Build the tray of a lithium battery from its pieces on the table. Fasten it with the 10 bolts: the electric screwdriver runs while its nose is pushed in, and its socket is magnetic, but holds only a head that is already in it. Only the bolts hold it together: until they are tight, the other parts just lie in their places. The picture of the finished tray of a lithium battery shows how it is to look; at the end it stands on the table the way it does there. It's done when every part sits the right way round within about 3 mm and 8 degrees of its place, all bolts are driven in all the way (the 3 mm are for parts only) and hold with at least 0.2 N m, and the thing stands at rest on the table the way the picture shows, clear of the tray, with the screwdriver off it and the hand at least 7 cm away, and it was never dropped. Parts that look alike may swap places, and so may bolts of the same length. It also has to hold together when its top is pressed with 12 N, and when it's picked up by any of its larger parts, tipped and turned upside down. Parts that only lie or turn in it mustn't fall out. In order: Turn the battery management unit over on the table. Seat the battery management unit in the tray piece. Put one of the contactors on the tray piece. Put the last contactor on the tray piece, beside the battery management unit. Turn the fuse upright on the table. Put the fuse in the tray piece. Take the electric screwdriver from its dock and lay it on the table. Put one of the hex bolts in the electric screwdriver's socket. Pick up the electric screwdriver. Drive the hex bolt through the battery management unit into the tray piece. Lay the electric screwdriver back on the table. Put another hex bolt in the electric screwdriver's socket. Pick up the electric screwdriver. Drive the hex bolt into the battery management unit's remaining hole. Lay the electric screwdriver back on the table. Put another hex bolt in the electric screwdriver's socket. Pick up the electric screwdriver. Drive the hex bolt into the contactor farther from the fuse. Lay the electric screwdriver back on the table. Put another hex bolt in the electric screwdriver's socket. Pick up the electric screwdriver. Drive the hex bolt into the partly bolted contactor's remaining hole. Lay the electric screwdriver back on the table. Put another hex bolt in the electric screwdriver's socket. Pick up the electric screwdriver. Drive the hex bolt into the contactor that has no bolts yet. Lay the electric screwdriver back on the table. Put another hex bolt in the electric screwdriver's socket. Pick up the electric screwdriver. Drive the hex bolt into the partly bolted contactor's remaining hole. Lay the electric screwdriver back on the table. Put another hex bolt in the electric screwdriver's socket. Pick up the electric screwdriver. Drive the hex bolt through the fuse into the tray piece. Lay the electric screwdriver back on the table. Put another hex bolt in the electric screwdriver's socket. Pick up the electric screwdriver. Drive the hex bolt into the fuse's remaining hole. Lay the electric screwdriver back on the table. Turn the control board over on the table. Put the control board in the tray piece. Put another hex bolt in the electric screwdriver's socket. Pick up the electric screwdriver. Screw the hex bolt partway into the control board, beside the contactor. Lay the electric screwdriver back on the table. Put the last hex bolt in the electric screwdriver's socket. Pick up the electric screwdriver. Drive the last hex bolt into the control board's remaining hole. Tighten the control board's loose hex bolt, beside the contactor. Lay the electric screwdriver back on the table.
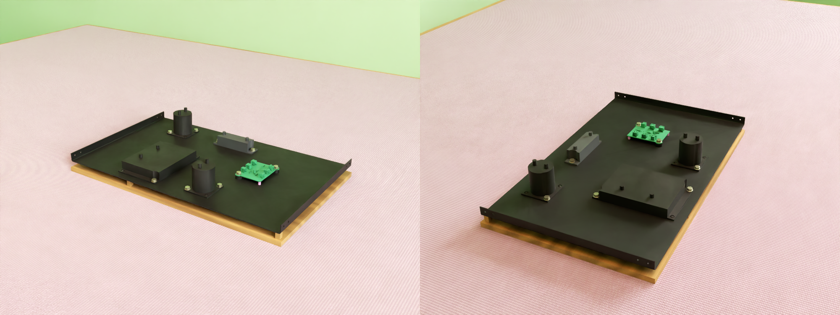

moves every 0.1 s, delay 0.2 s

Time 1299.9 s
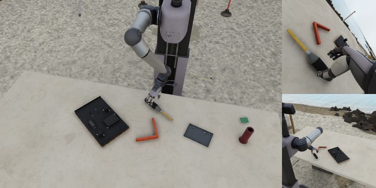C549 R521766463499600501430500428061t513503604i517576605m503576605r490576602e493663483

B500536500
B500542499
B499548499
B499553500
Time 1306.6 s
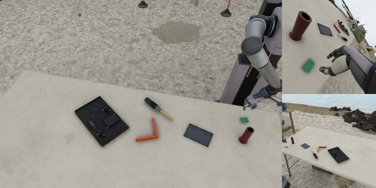C549 R655756439499600501400499496027t513513605i513567606m506537562r492534555e630660457

hold
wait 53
R501501500t500502500i500499500
R503511497t500501500
R505521494500500501500
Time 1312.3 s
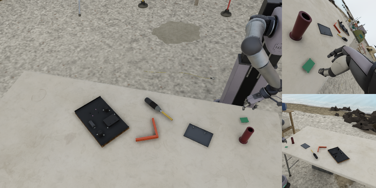C549 R655756439499600501400499496029t513511605i513568606m506537562r492534555e630660457

R506529491500500502500
R506530490500500502500
R504522493
R503511497
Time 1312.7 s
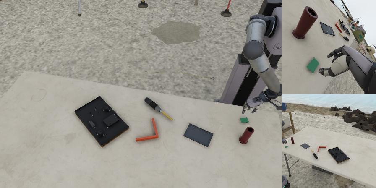C549 R656765436497600501400497496028t513512605i513567606m506537562r492534555e634667454

hold
hold
hold
hold
hold
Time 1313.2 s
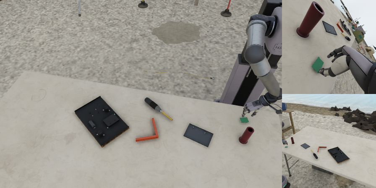C549 R657768435497600501400497496028t513512605i513567606m506537562r492534555e636669453

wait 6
R501502500
R501509500
R501517501
R501522501
R501522501
hold
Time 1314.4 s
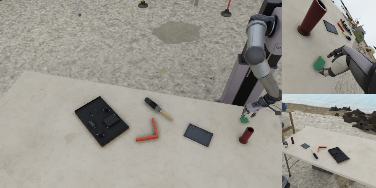C549 R657772435497600501400497496028t513512605i513567606m506537562r492534555e637673453

R501506501
hold
hold
hold
